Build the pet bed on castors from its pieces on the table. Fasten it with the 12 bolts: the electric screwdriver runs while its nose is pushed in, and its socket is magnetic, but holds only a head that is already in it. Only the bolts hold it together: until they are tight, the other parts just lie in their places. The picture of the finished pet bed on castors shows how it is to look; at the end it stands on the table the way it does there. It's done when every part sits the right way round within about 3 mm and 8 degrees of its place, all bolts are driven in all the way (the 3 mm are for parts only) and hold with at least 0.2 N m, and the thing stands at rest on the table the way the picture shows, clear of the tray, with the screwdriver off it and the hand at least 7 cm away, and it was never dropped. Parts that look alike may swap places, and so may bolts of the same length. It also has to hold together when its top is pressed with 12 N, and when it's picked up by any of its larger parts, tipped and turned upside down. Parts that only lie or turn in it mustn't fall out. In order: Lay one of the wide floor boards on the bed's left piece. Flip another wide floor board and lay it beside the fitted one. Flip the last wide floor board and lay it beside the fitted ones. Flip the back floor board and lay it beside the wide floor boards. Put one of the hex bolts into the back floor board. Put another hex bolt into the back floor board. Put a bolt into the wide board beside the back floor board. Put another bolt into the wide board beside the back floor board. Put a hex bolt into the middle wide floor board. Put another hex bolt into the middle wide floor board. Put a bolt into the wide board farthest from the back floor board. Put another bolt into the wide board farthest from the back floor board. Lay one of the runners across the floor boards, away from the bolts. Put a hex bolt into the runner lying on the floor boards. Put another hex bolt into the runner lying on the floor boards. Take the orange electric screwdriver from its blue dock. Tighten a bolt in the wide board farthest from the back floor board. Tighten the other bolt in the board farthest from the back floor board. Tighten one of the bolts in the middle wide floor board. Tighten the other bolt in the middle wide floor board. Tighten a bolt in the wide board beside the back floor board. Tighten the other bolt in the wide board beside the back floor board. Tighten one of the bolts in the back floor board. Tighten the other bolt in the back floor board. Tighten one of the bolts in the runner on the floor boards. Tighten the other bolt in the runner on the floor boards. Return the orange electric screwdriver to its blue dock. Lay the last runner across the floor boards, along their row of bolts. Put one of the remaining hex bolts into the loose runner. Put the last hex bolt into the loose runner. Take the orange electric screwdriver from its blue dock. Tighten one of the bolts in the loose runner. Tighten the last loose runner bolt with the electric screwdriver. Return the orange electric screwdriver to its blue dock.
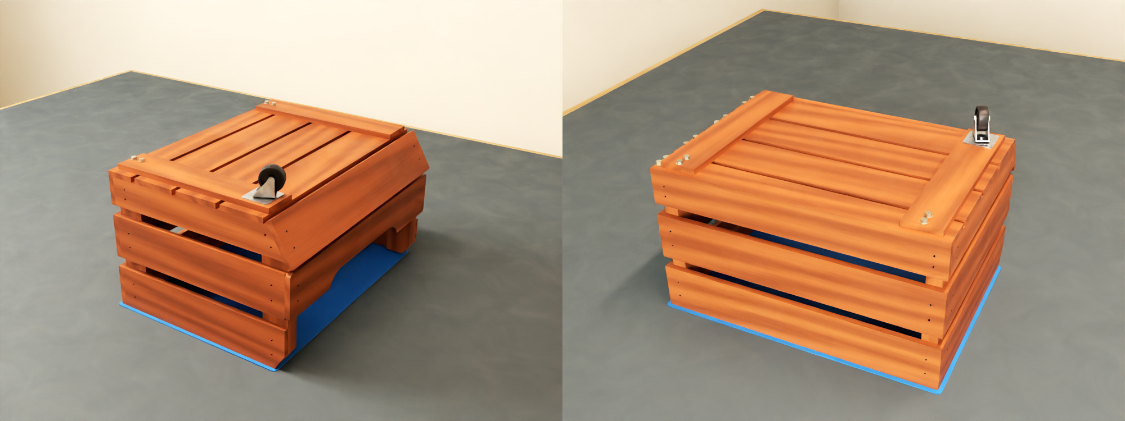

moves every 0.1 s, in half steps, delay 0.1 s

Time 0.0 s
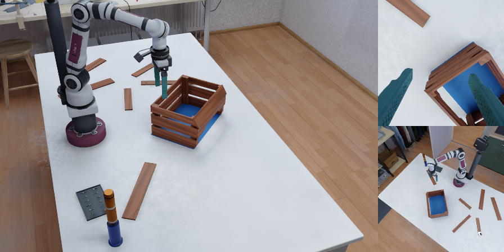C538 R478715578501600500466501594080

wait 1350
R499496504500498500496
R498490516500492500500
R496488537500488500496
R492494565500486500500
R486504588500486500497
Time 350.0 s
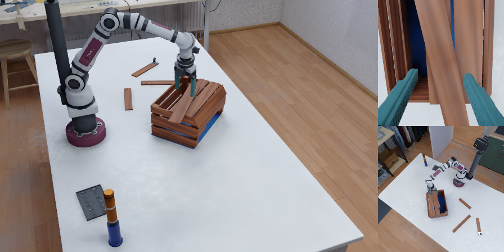C538 R502735608499599514583509445066

R501516498484466498500
R501514498484468498500
R500516500487476497500
R500522500493484499500
R500522500497494500500
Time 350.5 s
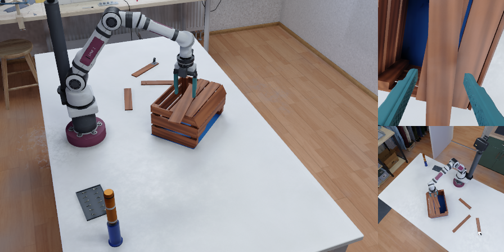C538 R502739609499600501595501468066

hold
R500504500
R500500500500500500500
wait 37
R501506498
R501520496
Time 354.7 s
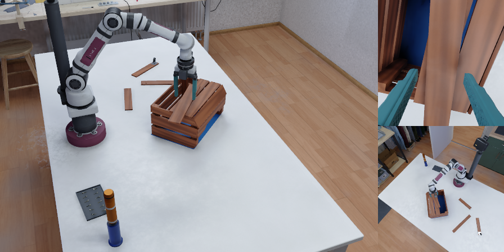C538 R502742608499600500595501470066

R501528496
R500524497
R500518500
R500512500
R502506501
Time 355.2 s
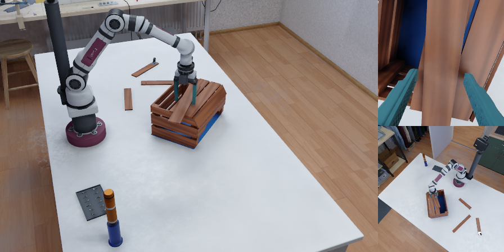C538 R502747608499600500595501470066

R502504501
hold
hold
R500500500500500500460
R500500500500500500460
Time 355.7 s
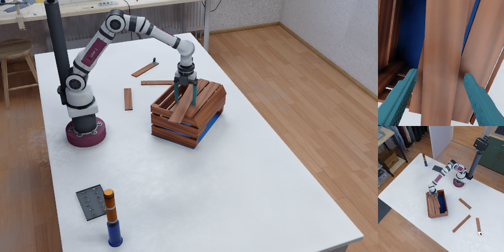C538 R502748608499600500595501470066

R500500500500500500460
R500500500500500500460
R500498500500500500490
R500492500500500500490
R499486502500500500490
R499484502
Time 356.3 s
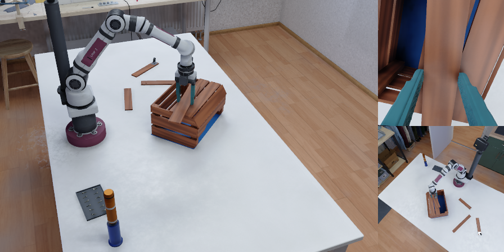C538 R502747608499600500595501470049

R500486500
hold
R498496499
hold
hold
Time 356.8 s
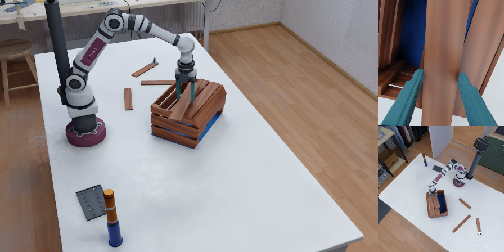C538 R502745608499600500595501470049

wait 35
R499496504500502497500
R497490513498506496500
R492484532498508496500
R486484556498510496500
R481488575498512496500
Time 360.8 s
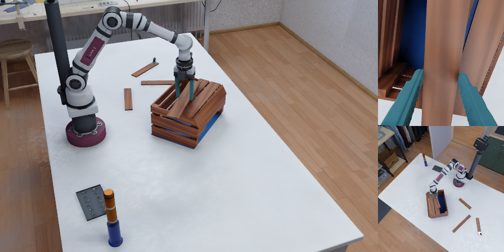C538 R501743611501600499594499466049

R479496588499514494500
R481508582499514494500
R486524556499512494500
R493532531500510497500
R498528512
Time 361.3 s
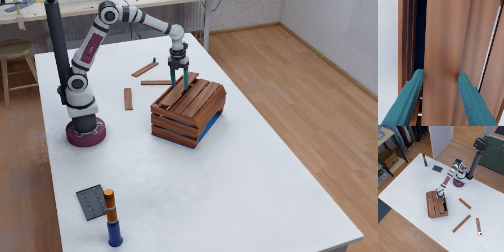C538 R496745630506600496589493455049

R500518503
hold
hold
hold
R500500500
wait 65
R500502500
hold
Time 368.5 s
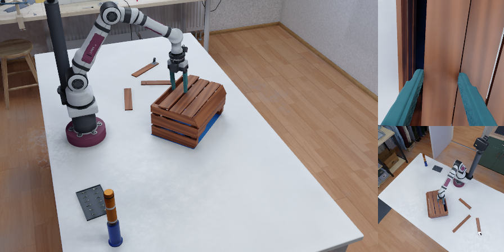C538 R496748631506600496588493454049

R500504500
hold
R498504499
R498504499
hold
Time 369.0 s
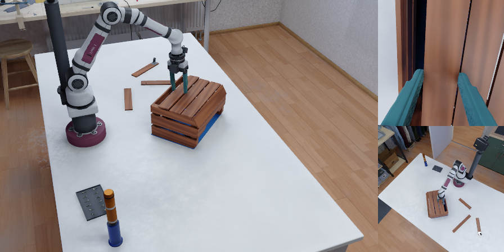C538 R496749631506600496588493454049

R500502500500500500514
R500502500500500500506
hold
hold
hold
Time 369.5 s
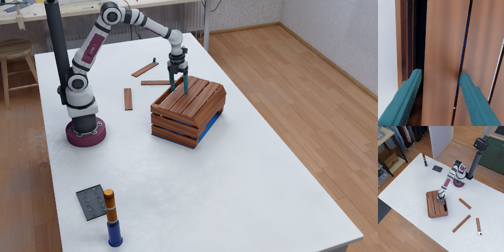C538 R496749631506600496588493454055

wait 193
R500498500
R500486500500498500500
R499474502500494500500
R499472504499484502500
R499476507499472502494
R499482517499466502500
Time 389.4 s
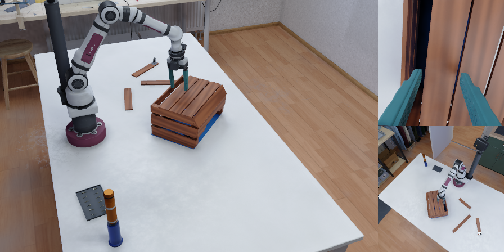C538 R496744632506600496593493464055

R499484527499462502500
R497488536498460503500
R498490542499460504500
R497494549500462503500
R498498554500462503500
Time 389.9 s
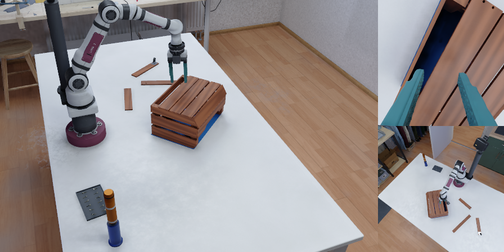C538 R495741640505600497600495494049

R495504560499462502500
R493508566499460502500
R491510569500460503500
R491514572500462503500
R491518575500462503500
